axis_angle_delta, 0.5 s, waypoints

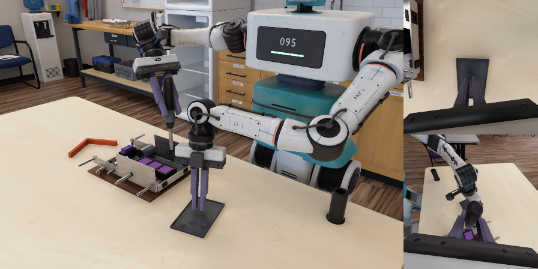R 403 -209 249, 22 61 -77, 94 -33 0, 30. L 456 -58 28, 17 9 -98, -46 89 0, 10. Base. Camera 990 442 577, -67 -61 -42, -67 74 -1

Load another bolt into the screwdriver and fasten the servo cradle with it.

right position: 0.0 0.0 0.1; gripper: 0.0
left position: -0.1 0.1 -0.5; rotation: 0.01 0.00 1.00 1.8
base: 0.0 0.0 0.0
